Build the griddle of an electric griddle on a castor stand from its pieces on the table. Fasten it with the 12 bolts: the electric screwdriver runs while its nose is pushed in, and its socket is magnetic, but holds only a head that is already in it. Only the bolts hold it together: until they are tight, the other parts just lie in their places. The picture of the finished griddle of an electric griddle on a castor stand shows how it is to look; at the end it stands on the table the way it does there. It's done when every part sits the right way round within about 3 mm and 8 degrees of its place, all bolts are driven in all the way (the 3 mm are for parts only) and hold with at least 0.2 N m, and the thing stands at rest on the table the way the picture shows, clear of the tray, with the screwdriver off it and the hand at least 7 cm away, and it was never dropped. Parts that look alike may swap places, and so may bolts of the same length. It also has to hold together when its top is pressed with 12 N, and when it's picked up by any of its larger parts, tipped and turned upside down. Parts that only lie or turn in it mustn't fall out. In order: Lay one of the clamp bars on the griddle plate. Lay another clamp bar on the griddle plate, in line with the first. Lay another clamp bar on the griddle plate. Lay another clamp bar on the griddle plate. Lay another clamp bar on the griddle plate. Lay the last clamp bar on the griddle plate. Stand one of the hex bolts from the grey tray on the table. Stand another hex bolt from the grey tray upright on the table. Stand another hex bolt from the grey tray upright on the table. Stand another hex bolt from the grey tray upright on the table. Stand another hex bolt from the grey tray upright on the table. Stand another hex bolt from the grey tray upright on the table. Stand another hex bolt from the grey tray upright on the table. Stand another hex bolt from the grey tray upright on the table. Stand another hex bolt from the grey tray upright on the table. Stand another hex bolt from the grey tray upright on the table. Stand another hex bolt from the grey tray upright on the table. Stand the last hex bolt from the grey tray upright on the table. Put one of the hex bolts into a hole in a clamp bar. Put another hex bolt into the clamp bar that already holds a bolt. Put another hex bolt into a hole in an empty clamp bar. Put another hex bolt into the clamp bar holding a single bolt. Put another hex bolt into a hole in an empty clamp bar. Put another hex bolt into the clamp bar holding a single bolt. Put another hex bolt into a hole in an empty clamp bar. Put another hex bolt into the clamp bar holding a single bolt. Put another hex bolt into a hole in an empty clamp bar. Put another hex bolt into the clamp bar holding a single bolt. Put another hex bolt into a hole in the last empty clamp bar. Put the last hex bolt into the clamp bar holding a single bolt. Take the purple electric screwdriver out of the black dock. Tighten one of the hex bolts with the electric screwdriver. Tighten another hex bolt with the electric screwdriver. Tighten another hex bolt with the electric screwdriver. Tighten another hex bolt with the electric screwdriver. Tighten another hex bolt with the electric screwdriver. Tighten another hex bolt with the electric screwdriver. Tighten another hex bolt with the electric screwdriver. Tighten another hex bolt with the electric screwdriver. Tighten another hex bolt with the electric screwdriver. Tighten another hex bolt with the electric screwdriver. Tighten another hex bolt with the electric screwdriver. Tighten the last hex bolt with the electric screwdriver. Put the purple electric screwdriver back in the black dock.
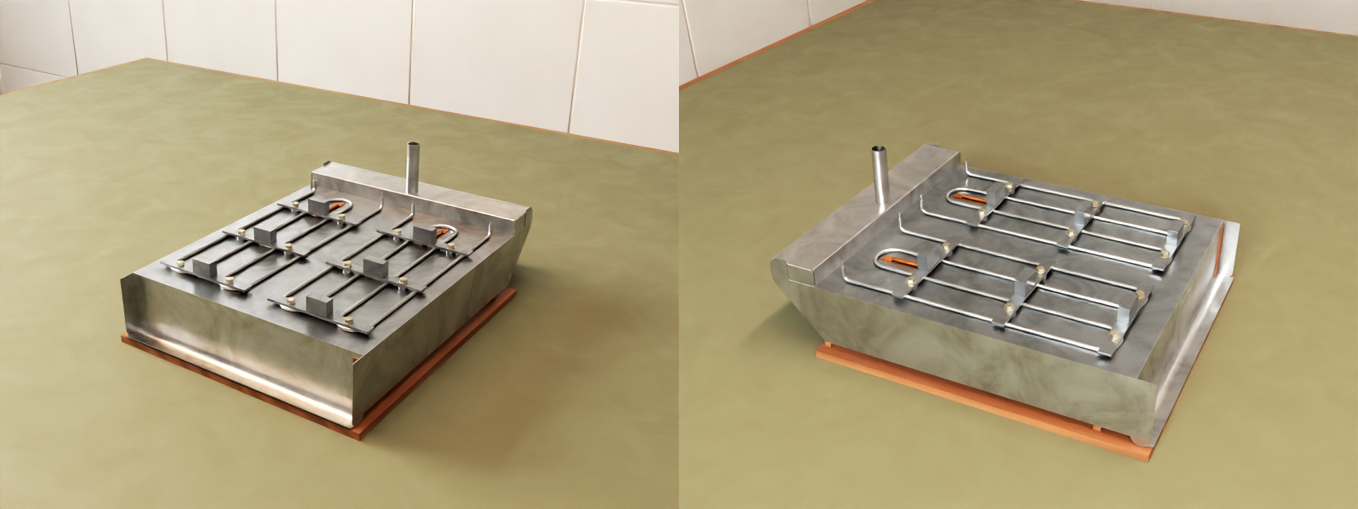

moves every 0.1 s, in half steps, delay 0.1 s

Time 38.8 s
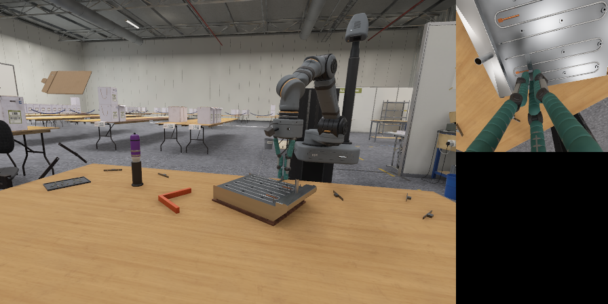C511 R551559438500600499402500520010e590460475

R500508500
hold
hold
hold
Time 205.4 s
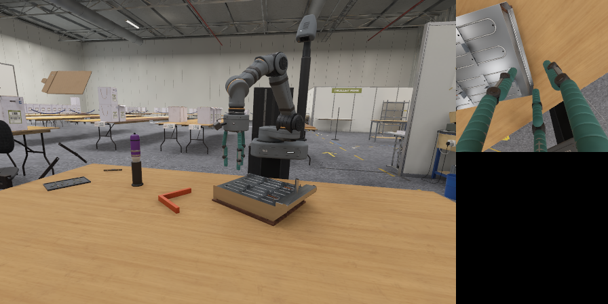C511 R505555467501600502402500522062e548453497

B500437500
B500436500
B500437500
B500440500
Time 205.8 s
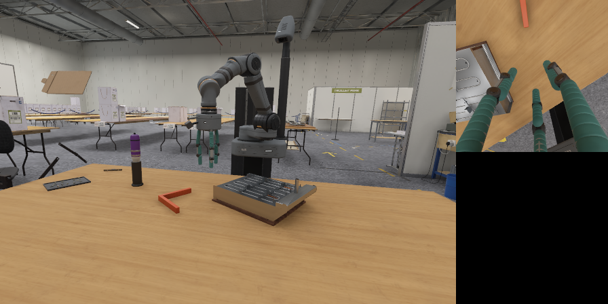C511 R474555473501600502402501522062e514453503

B500446501
B499453501
B499462500
B500472500
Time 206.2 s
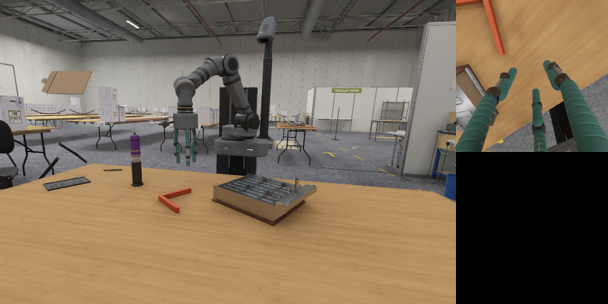C511 R453555477501600502402501522062e493453508

B500484500
hold
hold
hold
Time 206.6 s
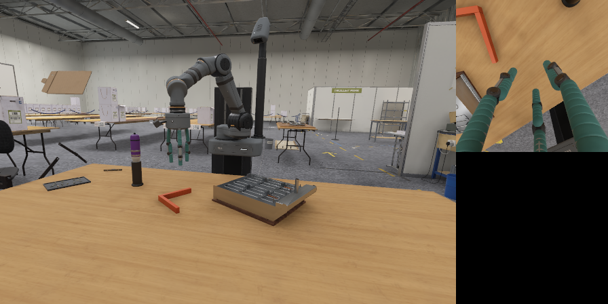C511 R449555478501600502402501522062e489453508

hold
hold
hold
hold
hold
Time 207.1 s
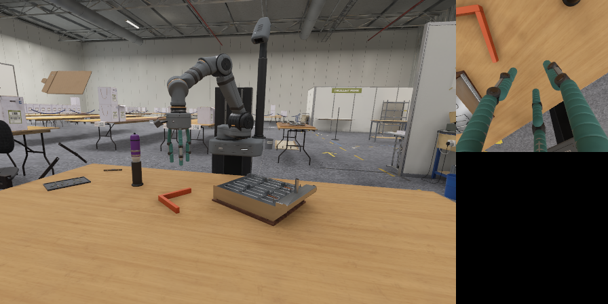C511 R450555478501600502402500522062e489453508

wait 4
R500498500
R500492500
R497486500
R492482504500502500500
R483484510500506500500
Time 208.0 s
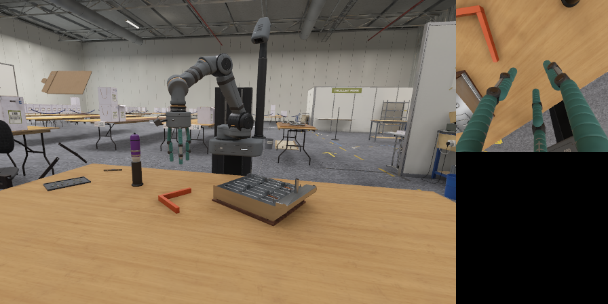C511 R449553478501600502402500521062e490453509

R467492518500512500500
R449498524500518500500
R430500533500522500500
R420500540500526500500
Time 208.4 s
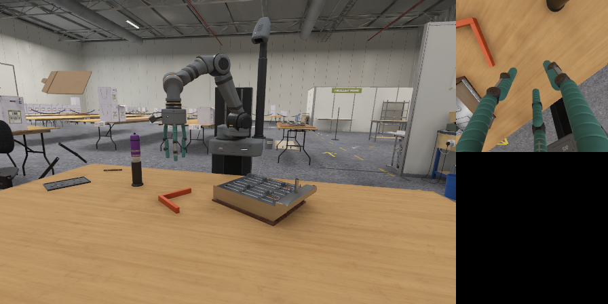C511 R441551482501600502405500532062e483453510

R415500544499528502500
R412500544499528502500
R411500546499530502500
R411502546500530500500
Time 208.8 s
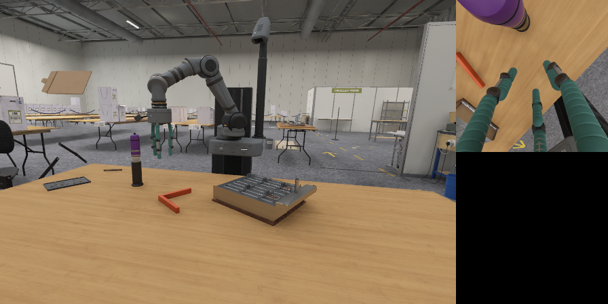C511 R422551492501600501414500551062e469456513

R412502547502528501500
R412500547500528503500
R411500546498530503500
R409502544499530502500
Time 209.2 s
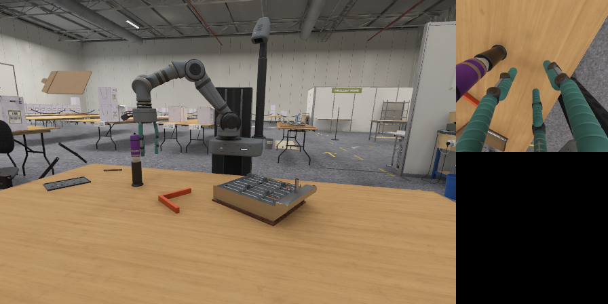C511 R402551502501600501428500569062e453460516

R409502544499528502500
R412500544499528502500
R412500544499530502500
R412500544500530503500
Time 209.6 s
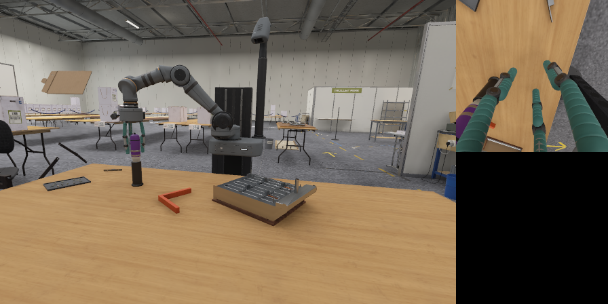C511 R382551512502600500445500584062e436467521

R412502544500530503500
R415502544499528502500
R419502542498526503500
R427508538498524503500
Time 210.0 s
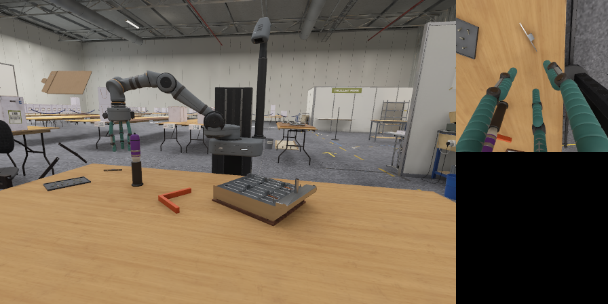C511 R363552522501600501465500594062e419475528

R441518528499518502500
R457532520499512502500
R476548509499508502500
R489554502
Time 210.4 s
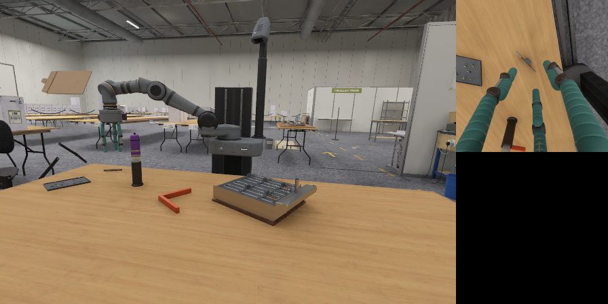C511 R353556527501600500477500597062e410482532

R494550501
R497544500
R499534502
R500524500
